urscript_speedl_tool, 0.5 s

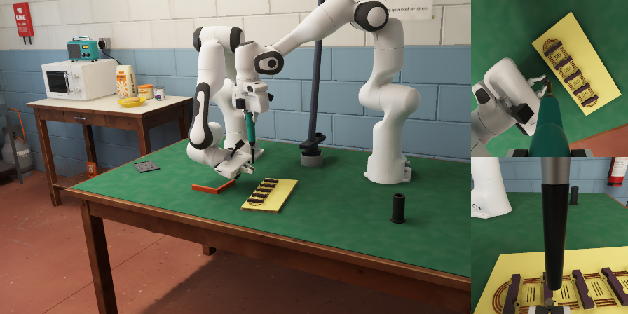R 19 646 1839, 88 26 -40, -42 2 -91, 2. L 30 430 1830, 1 100 0, 55 0 -84, 34. Camera 729, -2 30 95, 100 7 0

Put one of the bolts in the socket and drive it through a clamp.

speedl(in_tool([0.002, 0.001, 0.000, 0.00, 0.00, 0.00]), a=5) # right
rq_move(255) # right
speedl(in_tool([0.000, -0.003, 0.019, 0.00, 0.00, 0.00]), a=5) # left
rq_move(252) # left
